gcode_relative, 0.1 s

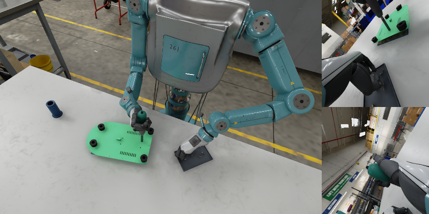R 457 7 974, 0 90 44, 100 1 -3, 0, tips 66 96 78, 21 40 86, 4 34 71. L 434 147 773, 8 -5 -100, -82 56 -9, 3, tips 18 -34 106, 18 -60 108, 6 -43 74. Base. Camera 790 129 1490, -61 -19 -77, -38 92 7

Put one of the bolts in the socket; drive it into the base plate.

T1 G91 G1 X0.2 Y-0.5 Z1.9
T2 G91 G1 X0.0 Y0.0 Z0.0 A0.0 B0.0 C0.0 S3.3
